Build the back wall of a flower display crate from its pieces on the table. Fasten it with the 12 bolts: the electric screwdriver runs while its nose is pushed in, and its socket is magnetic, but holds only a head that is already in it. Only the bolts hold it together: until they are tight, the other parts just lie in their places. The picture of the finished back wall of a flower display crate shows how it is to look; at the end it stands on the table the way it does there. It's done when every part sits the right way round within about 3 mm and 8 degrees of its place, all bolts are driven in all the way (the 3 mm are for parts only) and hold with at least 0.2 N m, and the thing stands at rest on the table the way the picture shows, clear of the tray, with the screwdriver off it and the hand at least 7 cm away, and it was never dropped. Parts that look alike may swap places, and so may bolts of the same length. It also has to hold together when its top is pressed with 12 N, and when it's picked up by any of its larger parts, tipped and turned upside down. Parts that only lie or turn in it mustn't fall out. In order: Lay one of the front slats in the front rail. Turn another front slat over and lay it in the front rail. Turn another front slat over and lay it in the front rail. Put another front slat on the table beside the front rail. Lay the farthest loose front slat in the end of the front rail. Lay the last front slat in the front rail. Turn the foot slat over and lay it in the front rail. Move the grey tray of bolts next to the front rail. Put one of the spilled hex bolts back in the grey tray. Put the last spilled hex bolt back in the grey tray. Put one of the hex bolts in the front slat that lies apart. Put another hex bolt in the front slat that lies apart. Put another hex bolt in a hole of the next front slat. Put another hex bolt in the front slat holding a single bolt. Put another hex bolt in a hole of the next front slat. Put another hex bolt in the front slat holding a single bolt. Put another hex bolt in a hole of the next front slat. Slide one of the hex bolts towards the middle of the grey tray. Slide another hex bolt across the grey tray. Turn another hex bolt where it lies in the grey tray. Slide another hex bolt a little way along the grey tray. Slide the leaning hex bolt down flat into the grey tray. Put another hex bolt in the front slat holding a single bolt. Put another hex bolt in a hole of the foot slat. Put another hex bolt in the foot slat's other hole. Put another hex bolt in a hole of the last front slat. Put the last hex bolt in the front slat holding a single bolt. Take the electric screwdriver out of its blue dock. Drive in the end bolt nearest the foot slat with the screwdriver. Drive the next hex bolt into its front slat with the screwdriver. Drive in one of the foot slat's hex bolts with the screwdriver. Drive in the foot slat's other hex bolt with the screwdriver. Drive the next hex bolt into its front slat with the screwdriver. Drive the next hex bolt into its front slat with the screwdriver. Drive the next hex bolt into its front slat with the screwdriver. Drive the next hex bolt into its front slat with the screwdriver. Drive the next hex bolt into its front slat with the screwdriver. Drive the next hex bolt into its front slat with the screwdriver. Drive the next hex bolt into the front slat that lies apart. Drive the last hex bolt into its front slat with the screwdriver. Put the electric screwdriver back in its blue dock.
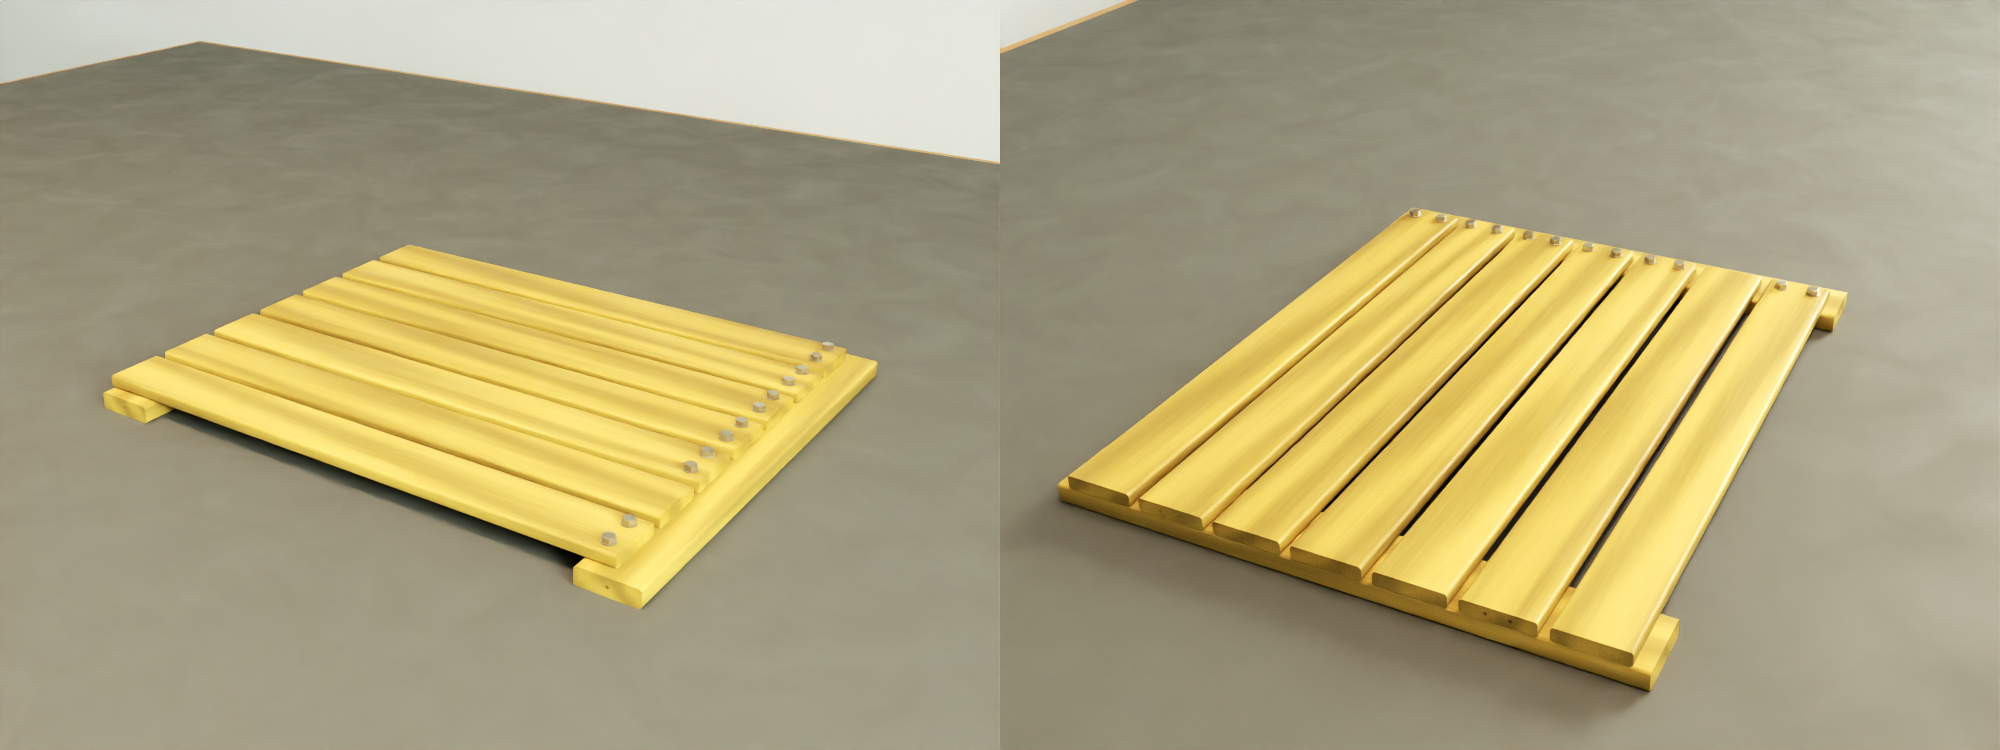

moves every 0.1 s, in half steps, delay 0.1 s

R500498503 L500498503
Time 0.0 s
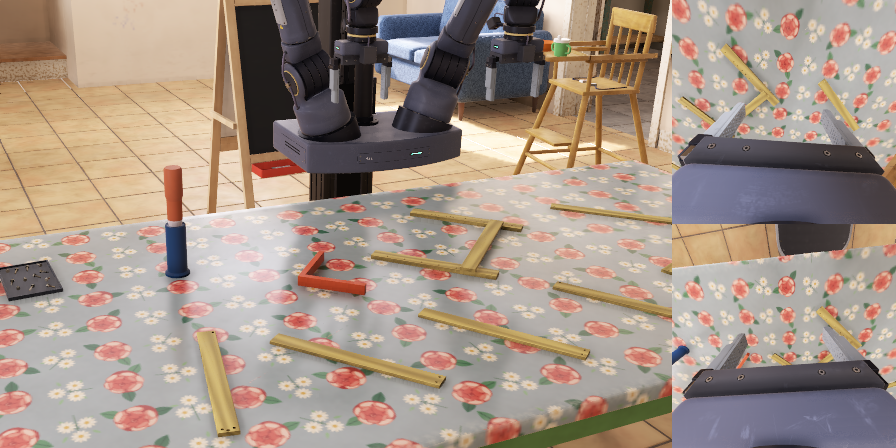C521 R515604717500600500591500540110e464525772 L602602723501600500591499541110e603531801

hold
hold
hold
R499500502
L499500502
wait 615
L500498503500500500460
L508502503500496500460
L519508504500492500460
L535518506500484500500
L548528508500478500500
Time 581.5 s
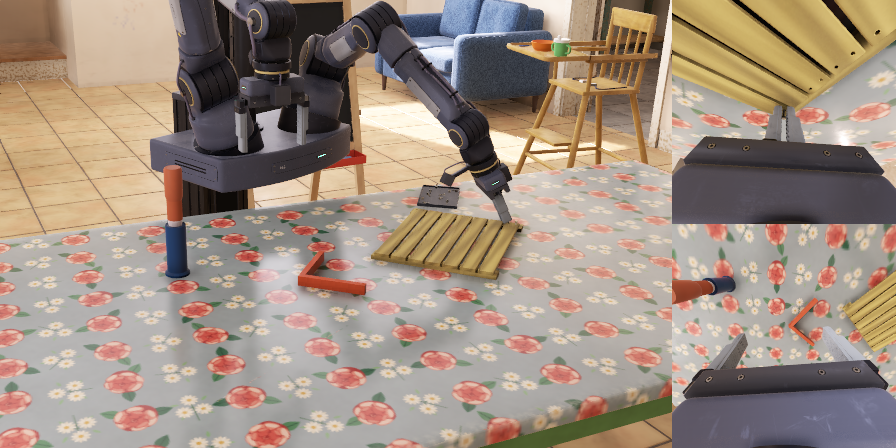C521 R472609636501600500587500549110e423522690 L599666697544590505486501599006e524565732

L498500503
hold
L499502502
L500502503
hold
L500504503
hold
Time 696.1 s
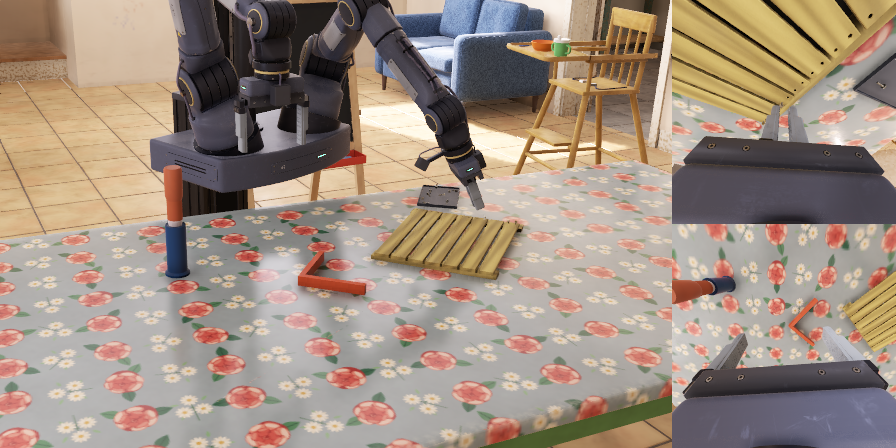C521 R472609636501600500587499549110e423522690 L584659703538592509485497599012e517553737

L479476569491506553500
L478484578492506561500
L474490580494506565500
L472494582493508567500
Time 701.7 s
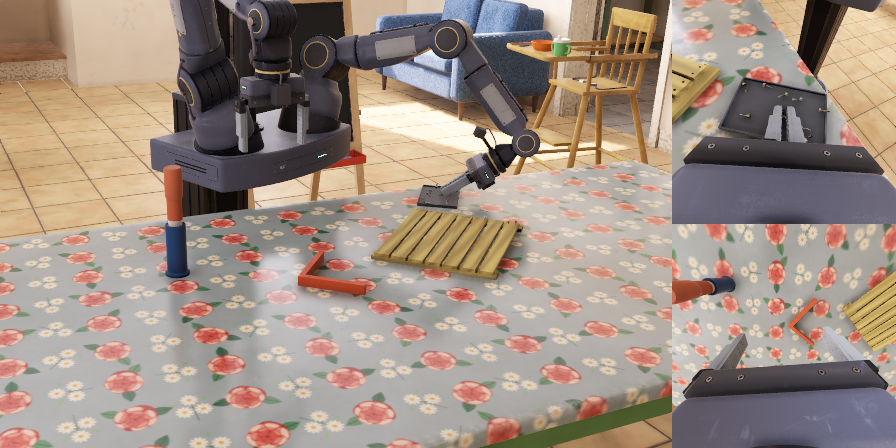C521 R473609636501600500587500549110e423522690 L570669752418557505505499600006e572578776

hold
L499496502
L499488502
L499482502
L499480502
L500484503
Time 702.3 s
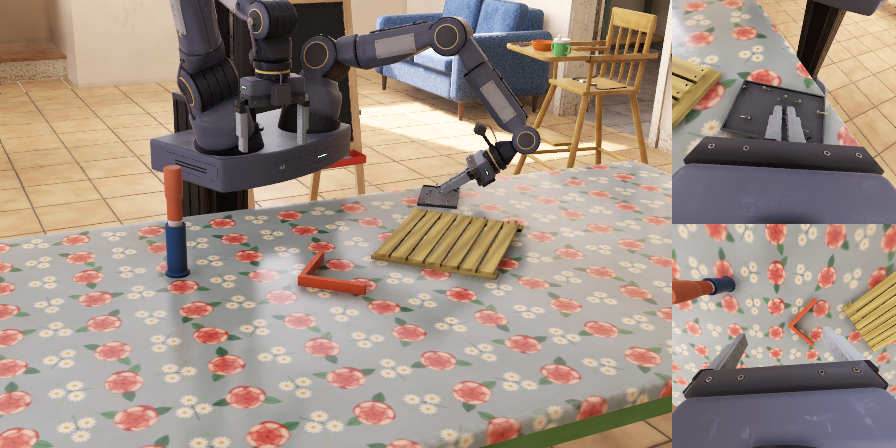C521 R473609636501600500587500549110e423522690 L570667752418557505505499600006e572576776

hold
L499496502
hold
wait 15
L500494497500498497500
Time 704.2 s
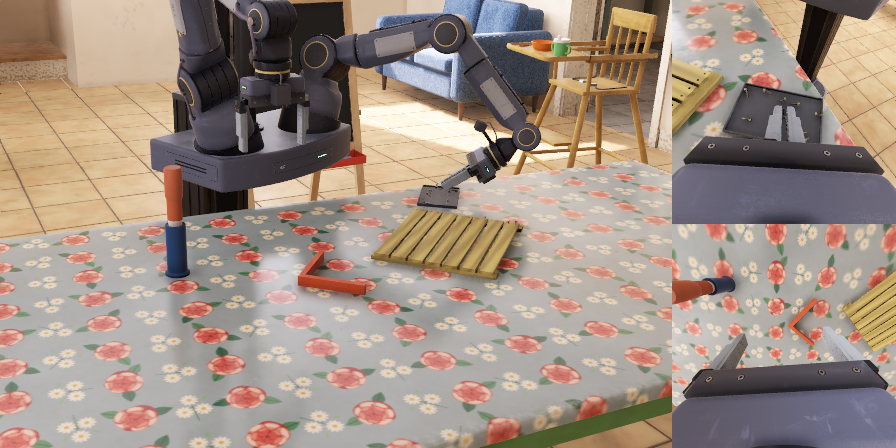C521 R473609636501600500587500549110e423522690 L570665752418557505505499600006e571575776

L499486492499498492500
L501480481499498482500
L504476468498496472500
L509472450499494457500
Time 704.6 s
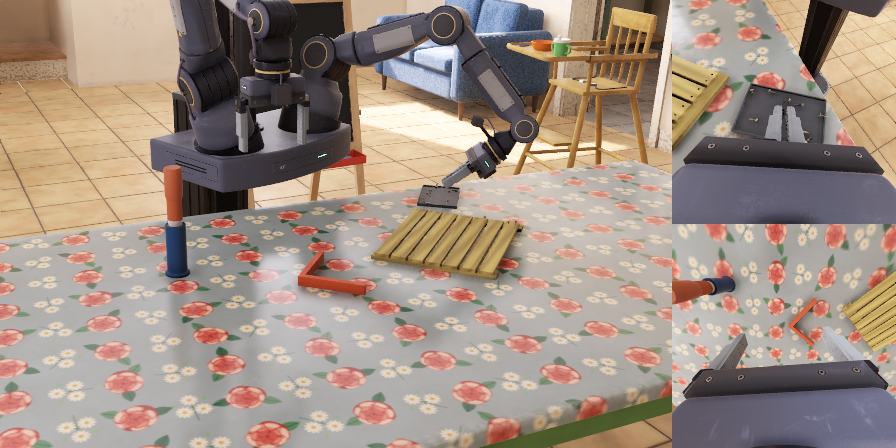C521 R473609636501600500587500549110e423522690 L570662749423564503503499600006e570570776

L513472435500494446500
L517476423502492437500
L520482418501490434500
L523488415501492431500
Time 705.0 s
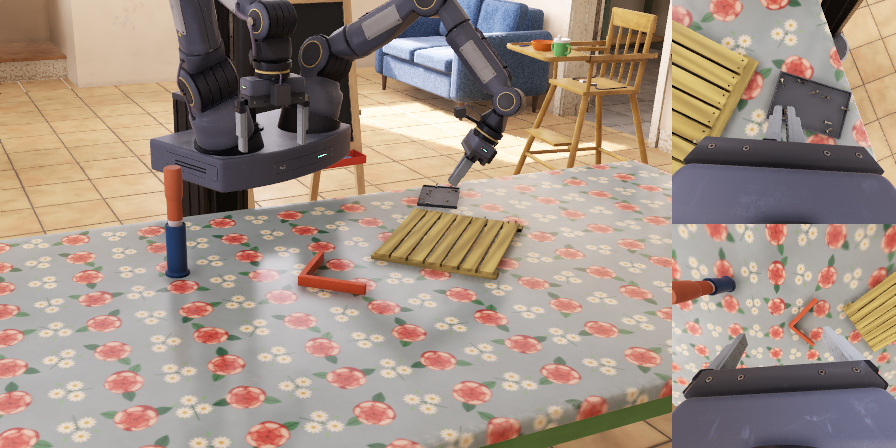C521 R473609636500600500587500549110e423522690 L573658735454589500497498600006e559553772

L523494418504492431500
L523500418505490429500
L524504423505490432500
L524510431506492435500
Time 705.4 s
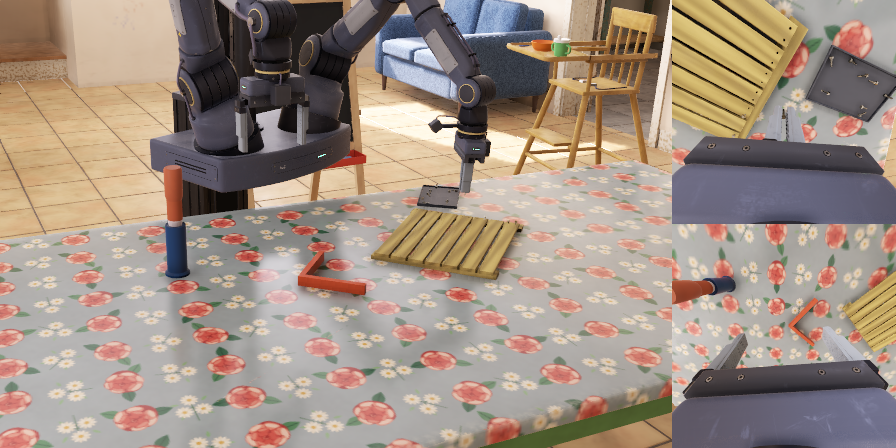C521 R473609636500600500587500549110e423522690 L579657717502600502490499600006e540543758

L521514438505494442500
L513520452506496455500
L508522469505496469500
L503522485503498482500
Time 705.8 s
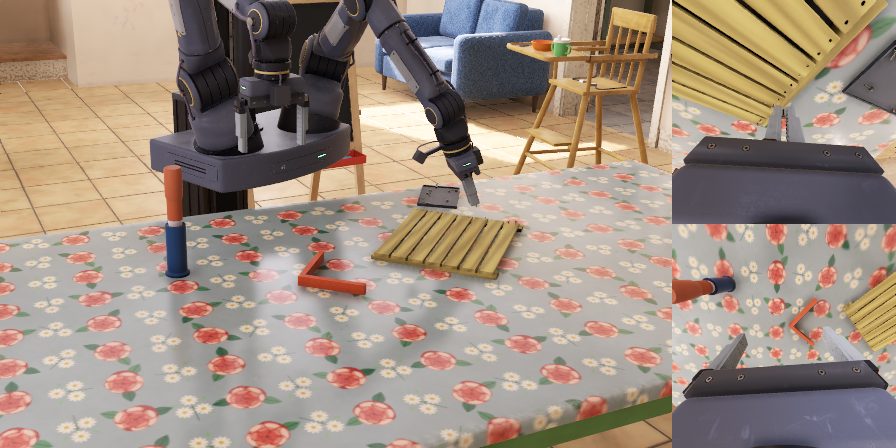C521 R472609636501600500587500549110e423522690 L582660705538592507486499599006e519549739

L501518496500500493500
L500514503500500497500
L499510504
hold
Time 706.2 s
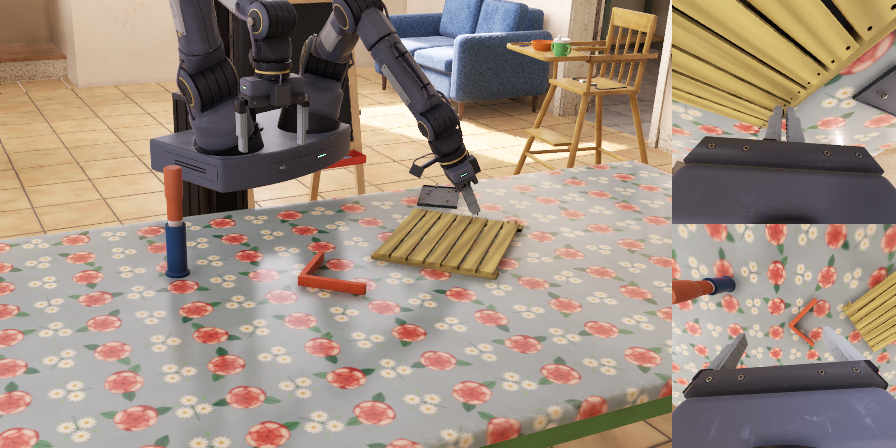C521 R473609636501600500587500549110e423522690 L583664704543590507485499599006e513555734

L500500503
hold
hold
hold
hold
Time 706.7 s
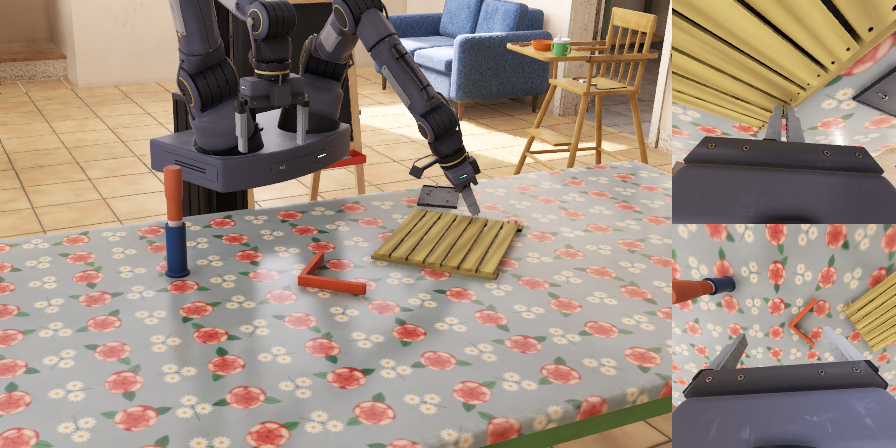C521 R472609636501600500587500549110e423522690 L583664704543590508485499599006e513556733

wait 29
L499502502
hold
L500504500
hold
L500502503
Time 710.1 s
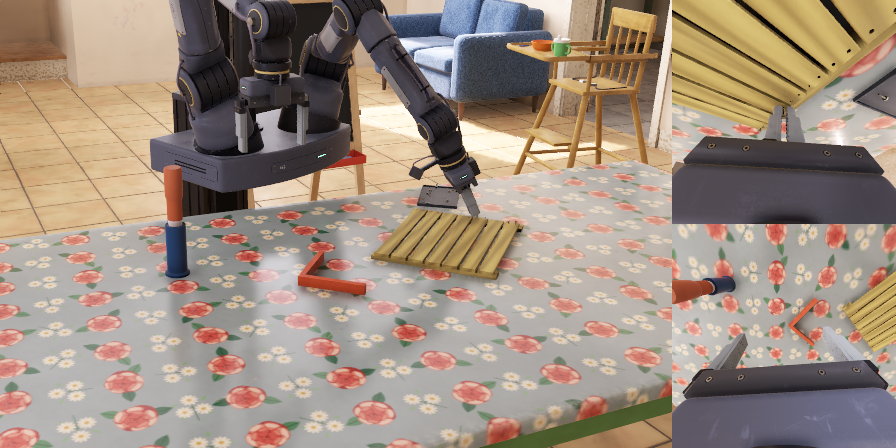C521 R472609636501600500587499549110e423522690 L583665703543590508485499599006e513556733

hold
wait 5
L499502502
L499504502
L499504502
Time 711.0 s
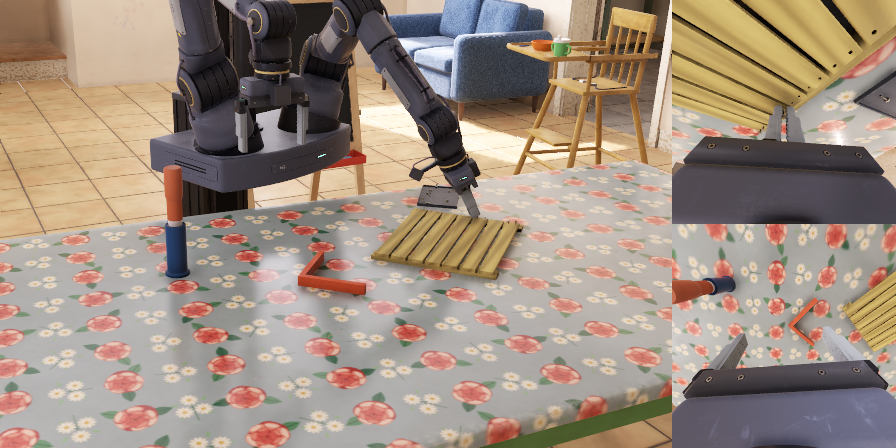C521 R472609636501600500587500549110e423522690 L583666703543590508485499599006e513557733

L500504503
L499506504
L500500503
hold
hold
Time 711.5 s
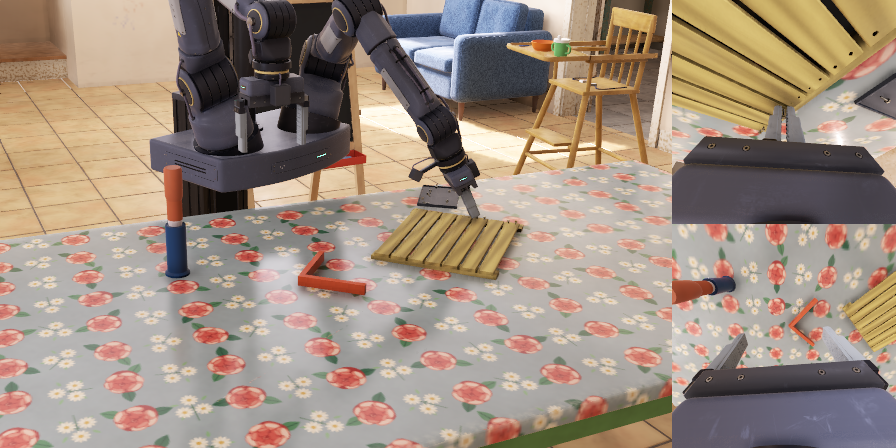C521 R472609636501600500587499549110e423522690 L582666703544590507485499599006e513557733

hold
hold
hold
hold
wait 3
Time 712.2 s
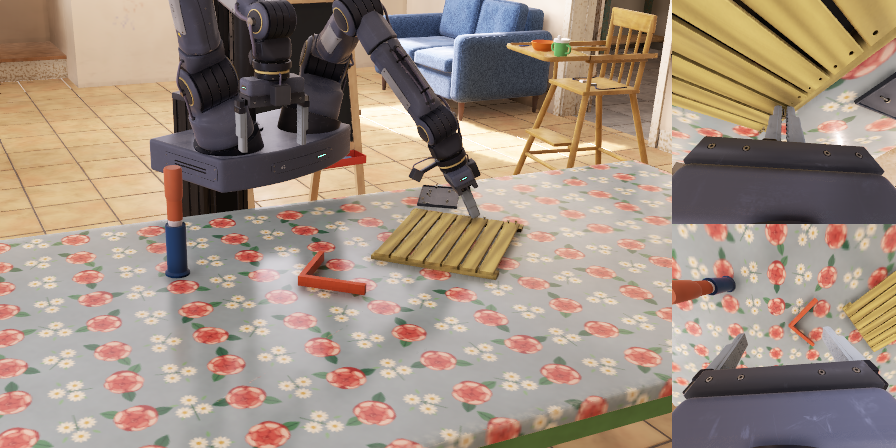C521 R472609636501600500587500549110e423522690 L583666703544590507485499599006e513557733

hold
hold
hold
hold
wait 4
